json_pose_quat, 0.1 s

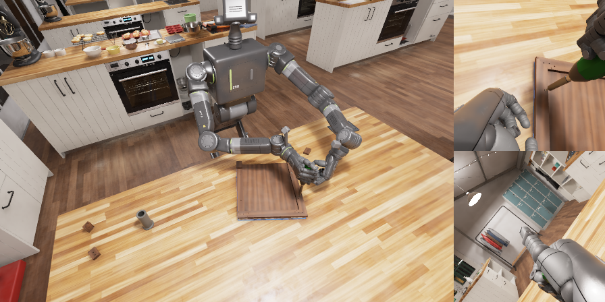R 667 27 226, 74 67 1, 67 -74 2, 0, tips 66 95 80, 22 43 74, 5 42 74, -11 39 72, -29 45 75. L 569 62 84, -57 -58 -58, -79 20 57, 5, tips 18 -32 106, 18 -62 108, 6 -43 74, -10 -40 66, -21 -39 59. Base. Camera 1011 -471 850, -68 25 -69, 41 91 -7
{"right": {"position": [0.667, 0.027, 0.226], "rotation": [0.248, -0.654, -0.261, -0.666], "gripper": 0.000, "thumb": [0.066, 0.095, 0.080], "index": [0.022, 0.043, 0.074], "middle": [0.005, 0.042, 0.074], "ring": [-0.011, 0.039, 0.072], "little": [-0.029, 0.045, 0.075]}, "left": {"position": [0.569, 0.062, 0.084], "rotation": [0.458, 0.632, -0.625, 0.004], "gripper": 0.005, "thumb": [0.018, -0.032, 0.106], "index": [0.018, -0.062, 0.108], "middle": [0.006, -0.043, 0.074], "ring": [-0.010, -0.040, 0.066], "little": [-0.021, -0.039, 0.059]}, "base": [0.000, 0.000, 0.000]}

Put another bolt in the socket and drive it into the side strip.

{"right": {"position": [0.667, 0.027, 0.227], "rotation": [0.247, -0.655, -0.262, -0.664], "thumb": [0.064, 0.096, 0.079], "index": [0.023, 0.044, 0.070], "middle": [0.005, 0.043, 0.070], "ring": [-0.011, 0.040, 0.070], "little": [-0.029, 0.045, 0.074]}, "left": {"little": [-0.020, -0.039, 0.059]}}
